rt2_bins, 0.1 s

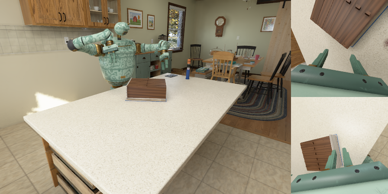R 512 -266 1055, 37 0 -93, -60 -77 -24, 20. L 639 172 976, 35 -16 -92, -88 29 -39, 70. Base. Camera 1722 -826 1240, -76 55 -35, 59 81 0

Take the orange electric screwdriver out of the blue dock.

0 128 128 128 128 128 128 210 122 146 131 124 137 159 94 128 128 128
